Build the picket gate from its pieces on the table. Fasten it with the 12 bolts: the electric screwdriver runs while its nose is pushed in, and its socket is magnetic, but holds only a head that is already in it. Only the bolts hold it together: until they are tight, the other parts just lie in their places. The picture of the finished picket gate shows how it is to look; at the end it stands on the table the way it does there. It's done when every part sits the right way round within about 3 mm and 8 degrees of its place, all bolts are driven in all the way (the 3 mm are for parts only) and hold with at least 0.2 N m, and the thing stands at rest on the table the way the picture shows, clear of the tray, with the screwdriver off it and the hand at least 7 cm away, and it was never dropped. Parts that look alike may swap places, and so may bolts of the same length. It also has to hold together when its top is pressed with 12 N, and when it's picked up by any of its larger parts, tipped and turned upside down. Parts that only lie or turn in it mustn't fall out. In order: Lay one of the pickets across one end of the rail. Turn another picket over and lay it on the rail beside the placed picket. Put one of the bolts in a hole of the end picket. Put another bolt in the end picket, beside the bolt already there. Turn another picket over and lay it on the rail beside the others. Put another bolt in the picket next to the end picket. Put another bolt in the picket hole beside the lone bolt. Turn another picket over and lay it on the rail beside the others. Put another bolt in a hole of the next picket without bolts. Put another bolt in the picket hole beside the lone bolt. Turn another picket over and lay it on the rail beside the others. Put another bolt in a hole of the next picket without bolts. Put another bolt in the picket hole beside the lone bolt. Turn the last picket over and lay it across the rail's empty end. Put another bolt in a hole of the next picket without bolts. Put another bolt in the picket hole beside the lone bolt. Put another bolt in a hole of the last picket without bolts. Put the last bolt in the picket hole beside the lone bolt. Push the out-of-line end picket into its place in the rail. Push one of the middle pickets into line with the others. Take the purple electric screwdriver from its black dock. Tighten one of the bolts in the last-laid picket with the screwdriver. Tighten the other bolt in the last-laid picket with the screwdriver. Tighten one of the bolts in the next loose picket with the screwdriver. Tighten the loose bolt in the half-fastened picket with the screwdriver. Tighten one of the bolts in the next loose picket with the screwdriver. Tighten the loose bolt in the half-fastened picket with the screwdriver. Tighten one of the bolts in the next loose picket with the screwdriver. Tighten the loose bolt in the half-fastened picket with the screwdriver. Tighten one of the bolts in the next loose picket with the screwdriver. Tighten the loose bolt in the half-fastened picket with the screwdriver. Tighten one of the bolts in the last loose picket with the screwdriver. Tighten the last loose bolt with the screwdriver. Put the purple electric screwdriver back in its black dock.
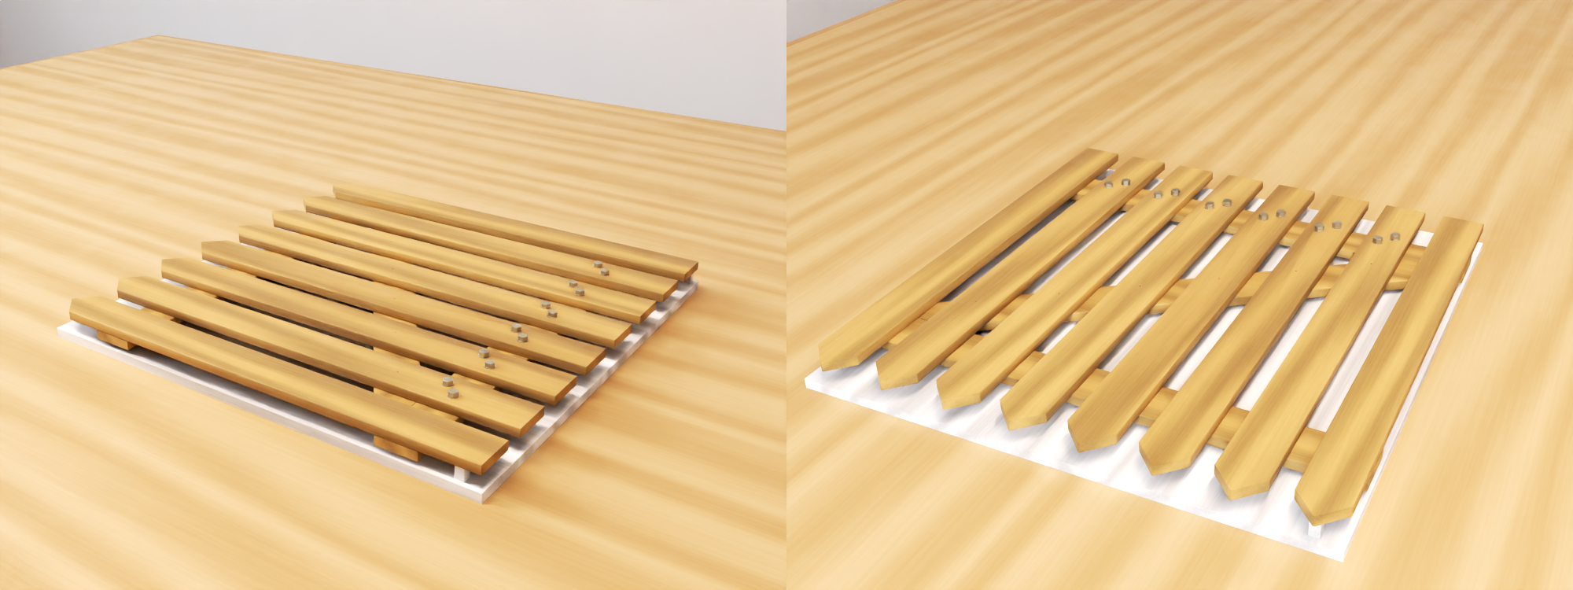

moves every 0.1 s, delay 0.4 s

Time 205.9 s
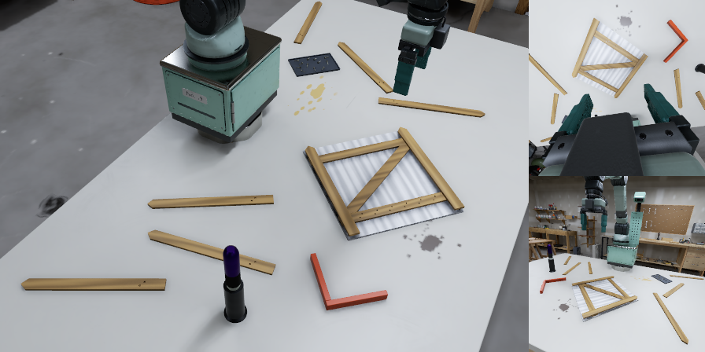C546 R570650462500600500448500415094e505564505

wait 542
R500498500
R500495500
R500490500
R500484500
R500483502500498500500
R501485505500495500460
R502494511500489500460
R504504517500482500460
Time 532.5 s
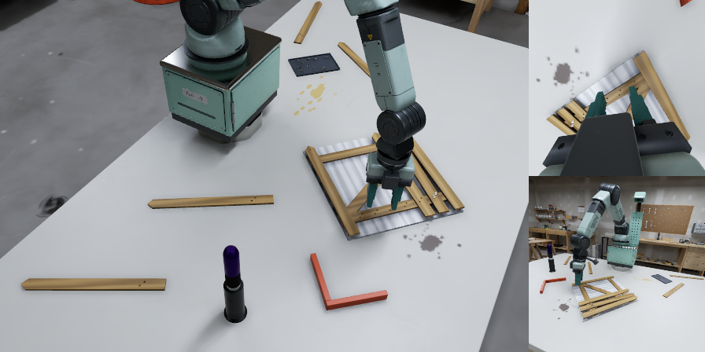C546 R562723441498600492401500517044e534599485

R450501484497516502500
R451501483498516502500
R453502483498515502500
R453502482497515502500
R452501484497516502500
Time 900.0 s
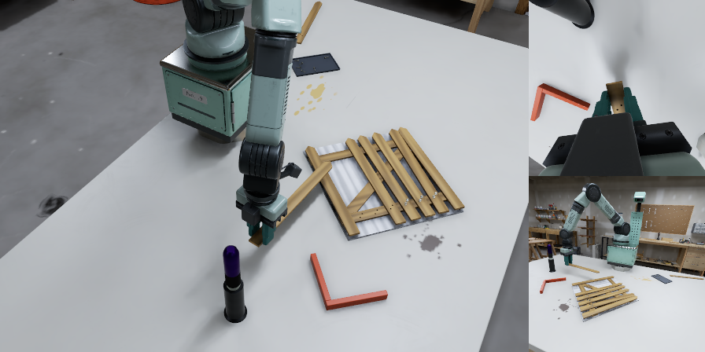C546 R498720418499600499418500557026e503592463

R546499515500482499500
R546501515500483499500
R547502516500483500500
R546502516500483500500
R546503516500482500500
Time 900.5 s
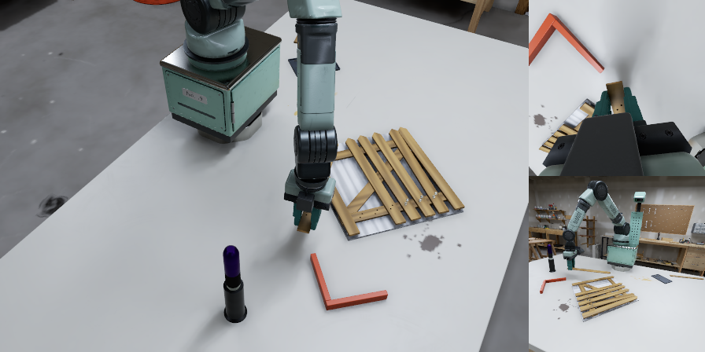C546 R523719427499600499404499528026e515592471

R544505515500483500500
R543506515500484499500
R538508513500486499500
R530512510500489499500
R521515507500492500500
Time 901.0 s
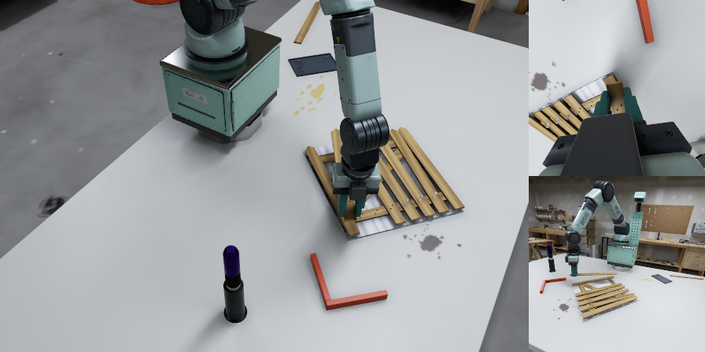C546 R547720435499600499400499496026e526595479

R512516504500495500500
R505513501
R501510500
R500505499
hold
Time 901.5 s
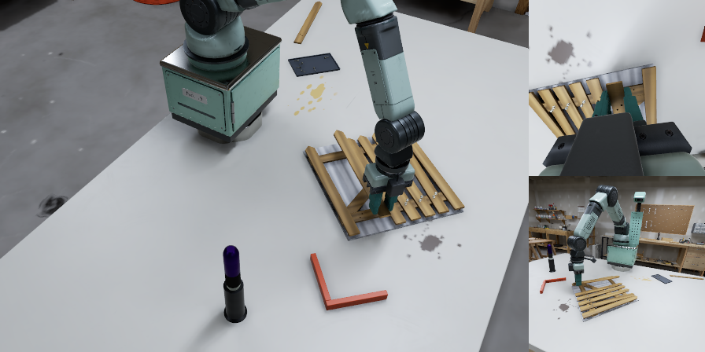C546 R565726442500600499404500473026e535603483

hold
hold
hold
hold
hold
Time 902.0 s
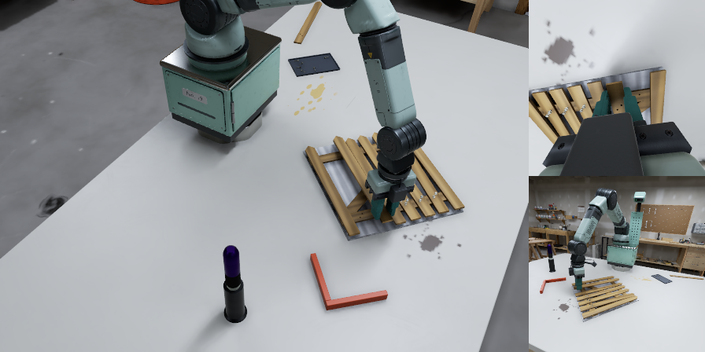C546 R566730442500600499404500472026e536606482

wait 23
R500502500
R500505501
R500508501
R500510501
R500509500
R500506500
R500503500
hold
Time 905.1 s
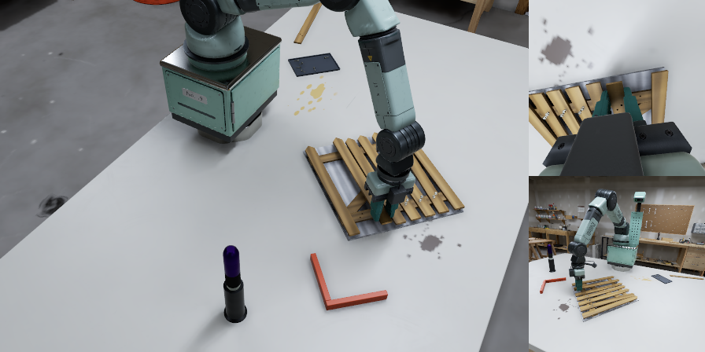C546 R566733442500600499404500472026e537608481

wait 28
R500501500
R500501499500499500500
hold
hold
hold
hold
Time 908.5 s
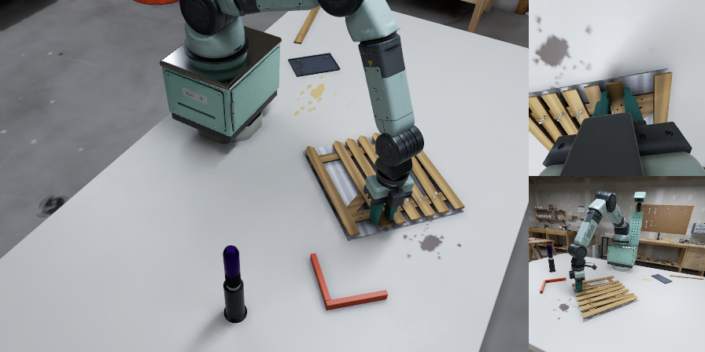C546 R566735442500600499404500472026e537610480

hold
hold
hold
hold
hold
R500500501
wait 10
R500501500
hold
R500502500
R500502500
hold
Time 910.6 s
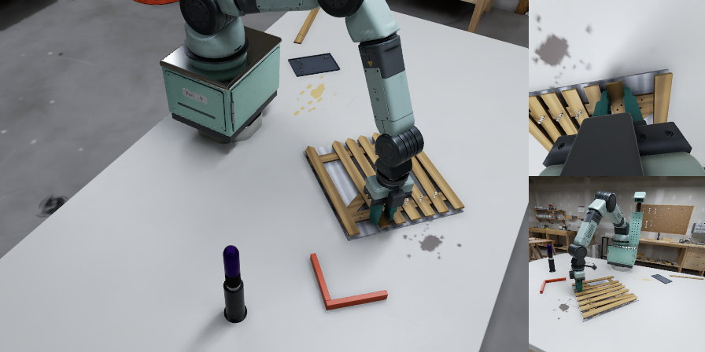C546 R566735442500600499404500471026e537610480

hold
hold
R500502500
hold
hold
